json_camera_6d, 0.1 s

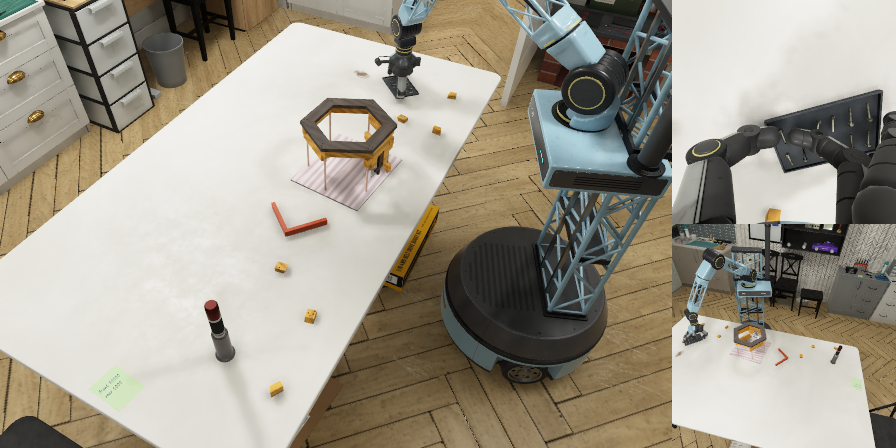R 243 -504 2027, 0 65 76, 1 -76 65, 8, tips 0 -17 157, 30 124 157, 0 15 160, -30 124 157. Base. Camera 1154, 0 -68 -73
{"arm": {"position": [0.243, -0.504, 2.027], "rotation": [-1.000, -0.008, 0.011, 0.013, -0.758, 0.652], "gripper": 0.008, "thumb": [0.000, -0.017, 0.157], "index": [0.030, 0.124, 0.157], "middle": [0.000, 0.015, 0.160], "ring": [-0.030, 0.124, 0.157]}, "base": [0.000, 0.000, 0.000]}

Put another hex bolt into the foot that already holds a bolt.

{"arm": {"position": [0.242, -0.506, 2.031], "rotation": [-1.000, -0.008, 0.011, 0.013, -0.759, 0.651], "gripper": 0.009, "thumb": [0.000, -0.017, 0.158], "index": [0.030, 0.124, 0.158], "middle": [0.000, 0.014, 0.160], "ring": [-0.030, 0.124, 0.157]}, "base": [0.000, 0.000, 0.000]}
